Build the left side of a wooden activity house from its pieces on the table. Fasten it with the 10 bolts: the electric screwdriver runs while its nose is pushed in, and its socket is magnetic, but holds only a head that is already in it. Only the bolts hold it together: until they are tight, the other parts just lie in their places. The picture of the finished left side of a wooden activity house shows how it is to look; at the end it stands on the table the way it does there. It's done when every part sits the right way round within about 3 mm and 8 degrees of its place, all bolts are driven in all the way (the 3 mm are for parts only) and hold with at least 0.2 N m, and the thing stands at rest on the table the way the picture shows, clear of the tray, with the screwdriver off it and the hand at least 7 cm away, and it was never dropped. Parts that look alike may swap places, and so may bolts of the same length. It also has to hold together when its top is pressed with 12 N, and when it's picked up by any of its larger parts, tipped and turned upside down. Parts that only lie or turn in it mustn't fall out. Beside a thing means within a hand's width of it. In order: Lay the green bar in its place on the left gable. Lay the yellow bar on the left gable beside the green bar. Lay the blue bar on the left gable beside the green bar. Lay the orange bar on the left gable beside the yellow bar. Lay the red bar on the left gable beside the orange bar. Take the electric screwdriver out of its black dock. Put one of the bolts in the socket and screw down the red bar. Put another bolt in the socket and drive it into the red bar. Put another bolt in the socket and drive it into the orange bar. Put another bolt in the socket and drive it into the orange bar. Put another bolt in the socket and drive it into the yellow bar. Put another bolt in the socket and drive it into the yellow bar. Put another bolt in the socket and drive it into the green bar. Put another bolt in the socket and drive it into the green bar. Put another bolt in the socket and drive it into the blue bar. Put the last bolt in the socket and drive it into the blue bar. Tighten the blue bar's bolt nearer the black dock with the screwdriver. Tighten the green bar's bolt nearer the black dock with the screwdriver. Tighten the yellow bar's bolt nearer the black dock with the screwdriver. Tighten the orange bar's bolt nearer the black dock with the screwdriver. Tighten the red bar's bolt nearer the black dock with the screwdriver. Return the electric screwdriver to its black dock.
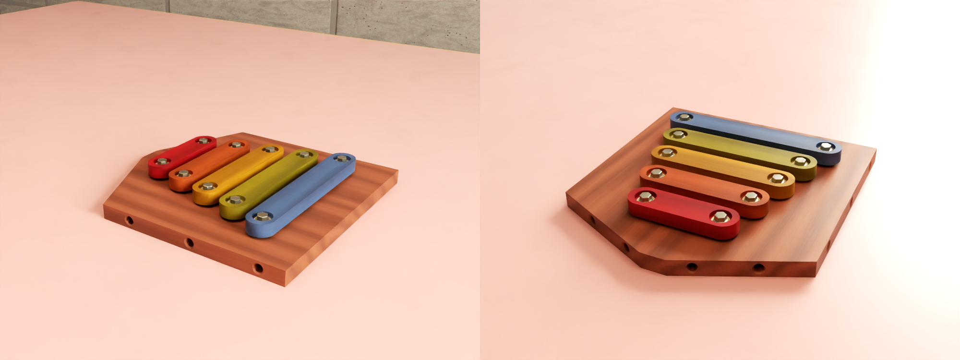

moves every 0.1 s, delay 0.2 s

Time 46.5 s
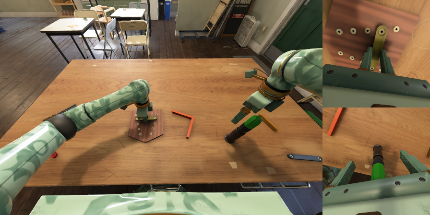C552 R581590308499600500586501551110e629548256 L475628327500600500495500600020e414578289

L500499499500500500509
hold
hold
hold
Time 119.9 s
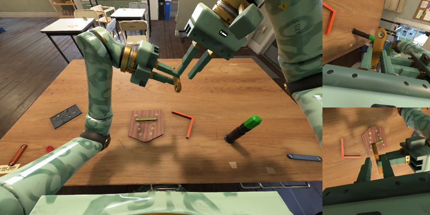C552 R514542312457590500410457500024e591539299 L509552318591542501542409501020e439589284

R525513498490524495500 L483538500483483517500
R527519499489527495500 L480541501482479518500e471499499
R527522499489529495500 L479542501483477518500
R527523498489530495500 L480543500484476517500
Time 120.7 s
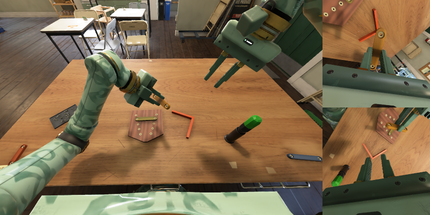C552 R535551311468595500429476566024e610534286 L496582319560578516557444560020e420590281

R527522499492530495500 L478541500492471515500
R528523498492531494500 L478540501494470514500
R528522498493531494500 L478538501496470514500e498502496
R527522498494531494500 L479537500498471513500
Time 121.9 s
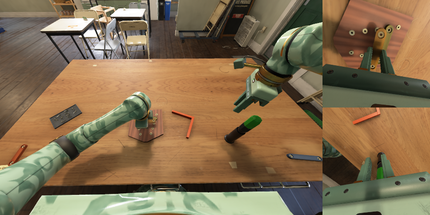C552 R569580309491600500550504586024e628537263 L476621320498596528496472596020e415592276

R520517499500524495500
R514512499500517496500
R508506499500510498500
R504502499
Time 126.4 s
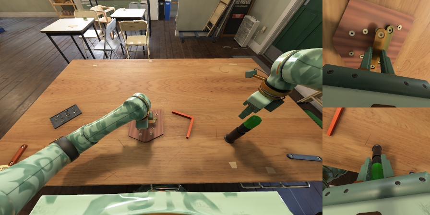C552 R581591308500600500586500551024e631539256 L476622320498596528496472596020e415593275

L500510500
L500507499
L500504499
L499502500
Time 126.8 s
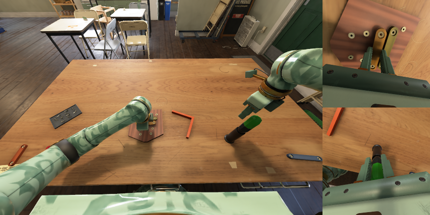C552 R581591308500600500586500551024e631538256 L476627320498596528496472596020e415594274

L499501500
L500500500500500500514
L500500499500500500509
hold
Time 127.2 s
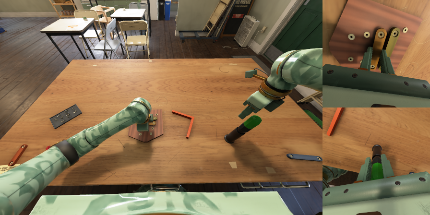C552 R581591308500600500586500551024e631538256 L476628320498596528496472596020e415595273

hold
L500499500
hold
hold
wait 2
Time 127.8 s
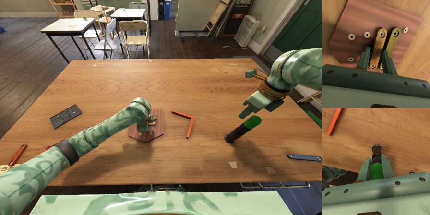C552 R581591308500600500586500551024e631539256 L476628320498596528496472596029e415595273

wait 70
R500497500500499500514 L500498500
R499490500500498500500 L500493500
R499479500500495500500 L499486500e502499503
R499466499500492500500 L497479499
R502458498500489500500 L493474498499500500500
R509459496500489500500 L484472497498500500500e481480515
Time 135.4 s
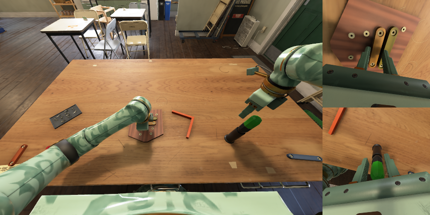C552 R581586308500600500584500554038e631537256 L476625320498596528496472596029e415594274

R519467493500489500500 L474474494496500500500e468472514
R531480488500491500500 L464478492495500500500
R541490484499492500500 L458480491494500500500
R547496482499493499500 L455482490494499500500
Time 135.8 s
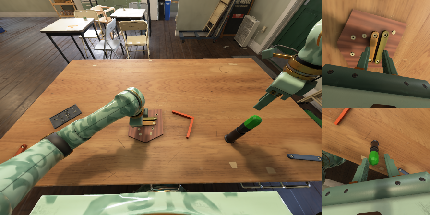C552 R585571307500600501575500566038e631533254 L470615318498597526496474596029e408587278

R549499481500493499500 L453482491493499500500
R550500480500494500500 L453482491493500499500e461477483
R550499480500494500500 L453482490493500499500
R550499481500494499500 L453482490494500500500
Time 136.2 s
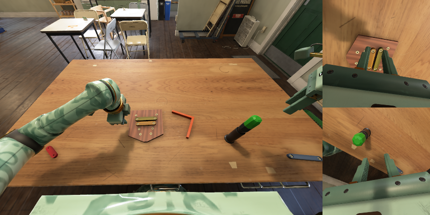C552 R603568300500600500567500574038e635532238 L452607315499598518495482598029e391577276

R549499481500493499500 L453482490494500500500e469476476
R550500481499493499500e498504476 L453482490494500500500
R550500481500494499500 L455483490493500500500
R550500482500494499500 L457483491494500500500
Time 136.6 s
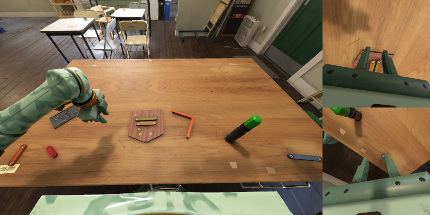C552 R624568292499600501560500580038e635532223 L433599311500599510495490599029e377567266

R550499481500494499500 L462484492495500500500
R550499480500493499500e499506492 L472489494496500500500
R548500482500492499500 L483494497
R542501485500489499500 L493497499
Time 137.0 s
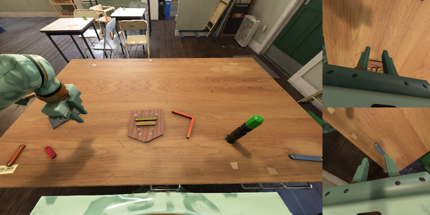C552 R644566284499600500552500585038e634532215 L416591307500600503496497600029e367556256

R533505488500486499500 L498499499
R520513492500484499500
R510525497500484499500
R503538499500488499500e499515495
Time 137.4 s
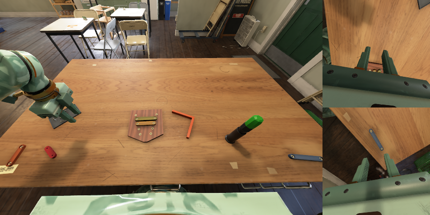C552 R662567277499600501538500592038e634534214 L411589306500600501495499600029e365554254

R501547500500492499500
R500551500500494500500
R500552500500494500500e498512496
R500553500501494499500 Le503500499
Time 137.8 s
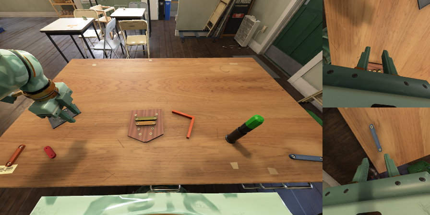C552 R664581276500600500521500598038e634539212 L411589306500600500495500600029e365554254

R499552501501494499500e499511500
R499548500501495500500 Le503498498
R499545499500496500500e499511505 L500502499499500500500
R500531501501497499500
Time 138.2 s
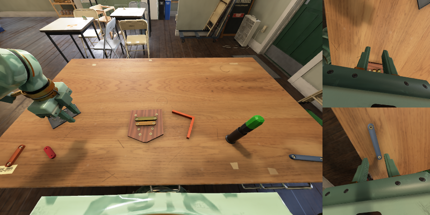C552 R664603276500600500513500599038e633542211 L411588306500600501495499600029e365554254

R500521499501498500500
R500508499
R500501500
hold
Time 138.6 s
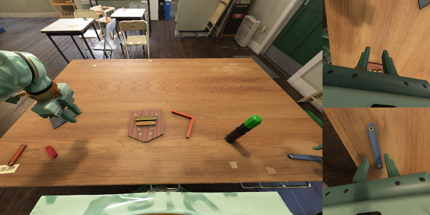C552 R664619277500600500508500600038e633546214 L411590307500600500495500600029e365555254

hold
hold
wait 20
R500500500500500500496
R500502500
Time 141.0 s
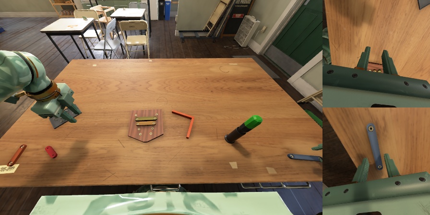C552 R664619277500600501508499600038e633546214 L411590307500600500495500600029e366555254

R499505500
R499511500500501499500
R498516499
R498518500
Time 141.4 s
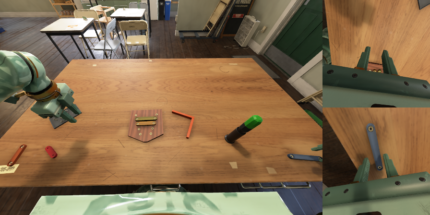C552 R664620277499600501508499600034e633546214 L411590307500600500495500600029e366555254

R499517500500501500503e502492509
R500514500
R500511499
R500508499e501495505
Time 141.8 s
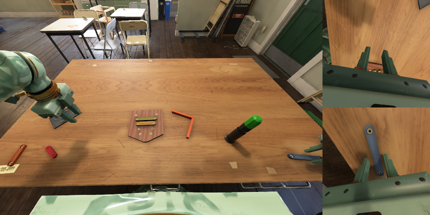C552 R663628277500600500509500600034e634546217 L411591307500600500495500600029e366555254

R500504501500500500503
R500502500500500500496
hold
hold
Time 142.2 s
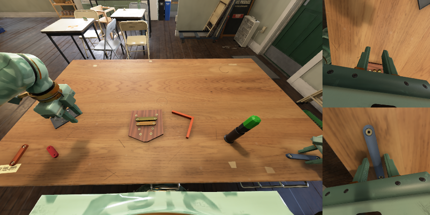C552 R663633277500600500509500600037e634544220 L411592307500600500495500600029e366556254

R500499500500500500496
hold
R500499500500500500496
hold
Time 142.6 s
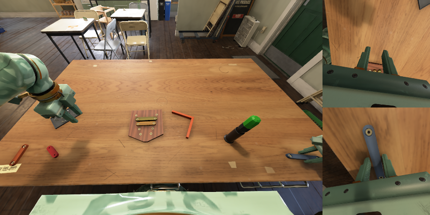C552 R663633277500600500509500600029e634544220 L411592307500600500495500600029e366556254

R500500500500500500496
hold
R500500500501500500496
hold
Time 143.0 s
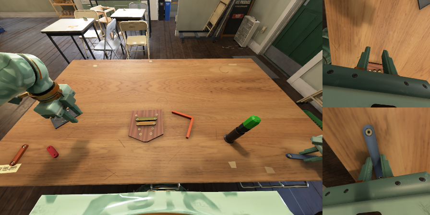C552 R664633278500600500509500600021e635544221 L411592307500600500495500600029e366556254

R500499499500500500496
hold
hold
hold
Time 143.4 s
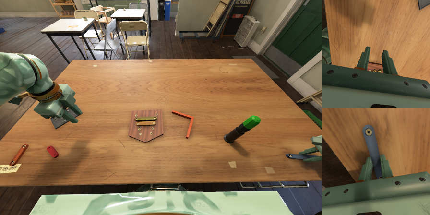C552 R664633277500600501509499600020e634544220 L411592307500600500495500600029e366556254

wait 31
R499499500
R499495500
R500490500
R500481499e499496492
R499473499
R499466500
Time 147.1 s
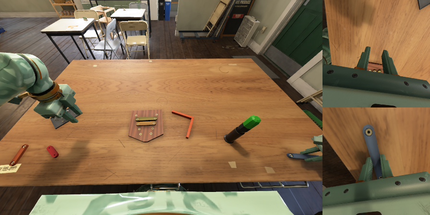C552 R663631278500600500509499600020e634544219 L411592307500600500495500600029e366556254

R500466500
R500471500
R500480499
R500490499
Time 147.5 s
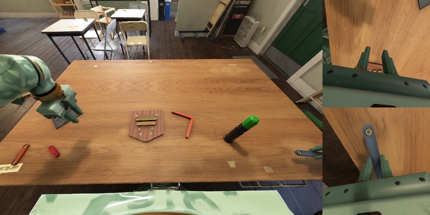C552 R663620278500600501509499600020e634544215 L411593308500600500495500600029e366557255

R500496500
hold
hold
hold
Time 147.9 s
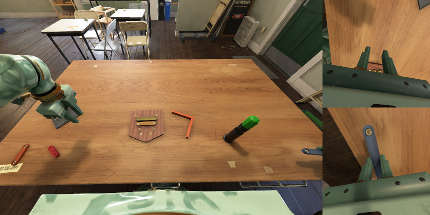C552 R663614278500600500509500600020e633543214 L411593308500600500495500600029e366557254

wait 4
B500506500
B500518500
B500531500
B500542500
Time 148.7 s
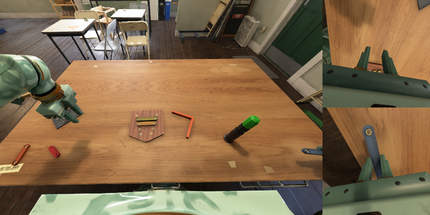C552 R663615278500600500509500600020e633543214 L411593308500600500495500600029e366557254

R498498500500500499500 B499549500
B499550500
B500546500
B500537500
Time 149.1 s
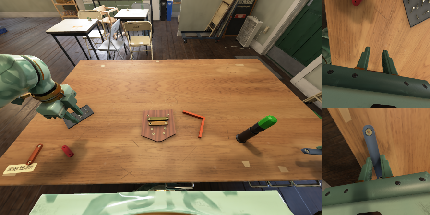C552 R663614278501600500509500600020e636543214 L411593308500600500495500600029e369557254

B500524500
hold
hold
hold
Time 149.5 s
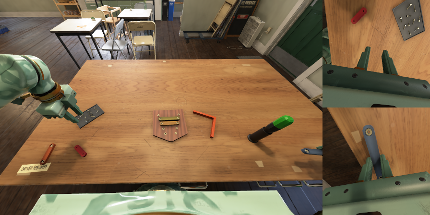C552 R664614278501600500509500600020e635543214 L412593308501600500495500600029e367557254

hold
hold
hold
hold
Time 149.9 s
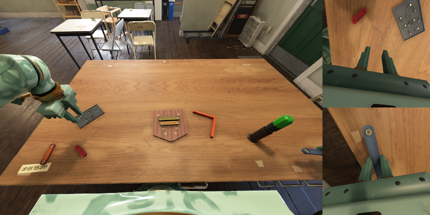C552 R663614278501600500509500600020e634543214 L411593308500600500495500600029e366557254

hold
hold
hold
hold
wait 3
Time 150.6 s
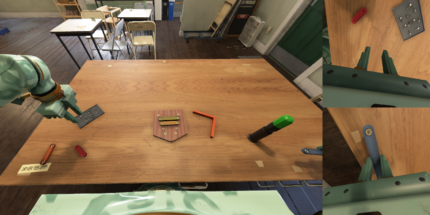C552 R663614278501600500509500600020e633543214 L411593308500600500495500600029e366557254

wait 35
R499499505
R499498512
R498496524
R497494536
R496492545
R496492549
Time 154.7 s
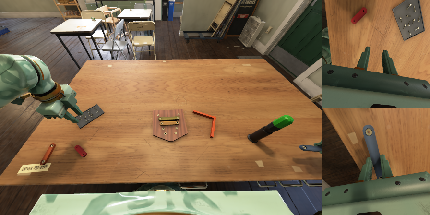C552 R663614283500600500509500600020e634542218 L411593308500600500495500600029e366557255

R495492550
R492492550
R485492545
R476493540
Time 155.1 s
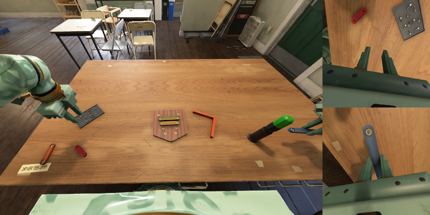C552 R661611303500600500509500600020e635536238 L411593308500600500495500600029e366557254

R467494533
R461494528
R457493524
R455493524
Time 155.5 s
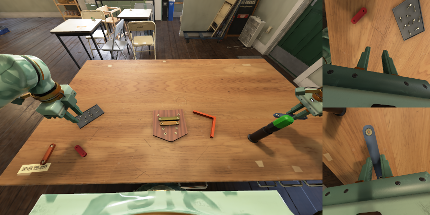C552 R652608320501600500510500600020e632534253 L411593308500600500495500600029e366557254

R455493524e491492521
R455494524
R455495521
R453497518499499500500
